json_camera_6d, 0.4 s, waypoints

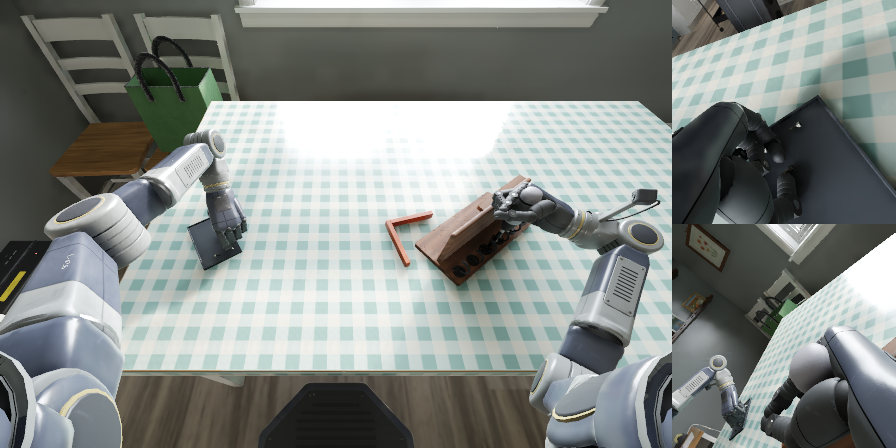R 312 -38 547, -99 13 -8, -15 -79 59, 0, tips 15 22 124, 21 27 114, 6 41 75, -10 38 74, -22 37 73. L -284 44 714, -14 67 73, -48 -69 54, 4, tips 17 -33 106, 18 -61 108, 6 -43 74, -10 -40 66, -21 -39 59. Base. Head 0 53. Camera 596, 0 -60 -80
{"right": {"position": [0.312, -0.038, 0.547], "rotation": [-0.010, -0.599, -0.801, -0.153, -0.790, 0.593], "gripper": 0.000, "thumb": [0.015, 0.022, 0.124], "index": [0.021, 0.027, 0.114], "middle": [0.006, 0.041, 0.075], "ring": [-0.010, 0.038, 0.074], "little": [-0.022, 0.037, 0.073]}, "left": {"position": [-0.284, 0.044, 0.714], "rotation": [-0.867, 0.272, -0.417, -0.477, -0.690, 0.544], "gripper": 0.004, "thumb": [0.017, -0.033, 0.106], "index": [0.018, -0.061, 0.108], "middle": [0.006, -0.043, 0.074], "ring": [-0.010, -0.040, 0.066], "little": [-0.021, -0.039, 0.059]}, "base": [0.000, 0.000, 0.000], "head": [0.000, 0.925]}

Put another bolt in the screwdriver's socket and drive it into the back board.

{"right": {"position": [0.312, -0.034, 0.554], "rotation": [-0.014, -0.602, -0.799, -0.153, -0.788, 0.596], "gripper": 0.000, "thumb": [0.024, 0.048, 0.117], "index": [0.025, 0.012, 0.101], "middle": [0.007, 0.042, 0.072], "ring": [-0.010, 0.040, 0.066], "little": [-0.021, 0.039, 0.060]}, "left": {"position": [-0.285, 0.045, 0.715], "rotation": [-0.867, 0.271, -0.418, -0.478, -0.689, 0.545], "gripper": 0.007, "thumb": [0.018, -0.031, 0.108], "index": [0.018, -0.061, 0.108], "middle": [0.006, -0.043, 0.073], "ring": [-0.010, -0.040, 0.066], "little": [-0.021, -0.039, 0.059]}, "base": [0.000, 0.000, 0.000], "head": [-0.001, 0.925]}
